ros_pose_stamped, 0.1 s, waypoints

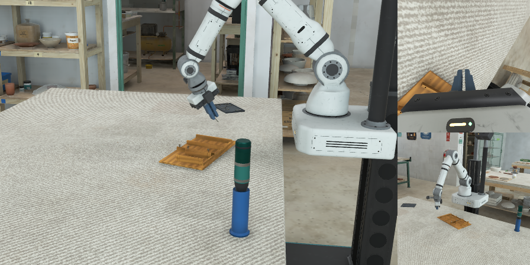R 463 -80 839, -40 -31 -86, -66 -55 50, 6. Base. Camera 301 1738 1335, 11 -95 -30, -99 -12 1
pose: {position: {x: 0.4628, y: -0.0798, z: 0.8387}, orientation: {x: 0.874, y: -0.410, z: -0.119, w: 0.233}}
gripper: {position: 0.0060}
base: {forward: 0.0000, left: 0.0000, turn_left: 0.000}

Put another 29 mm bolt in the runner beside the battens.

pose: {position: {x: 0.4556, y: 0.0229, z: 0.8385}, orientation: {x: 0.798, y: -0.555, z: -0.023, w: 0.232}}
gripper: {position: 0.0000}
base: {forward: -0.0004, left: 0.0000, turn_left: 0.000}
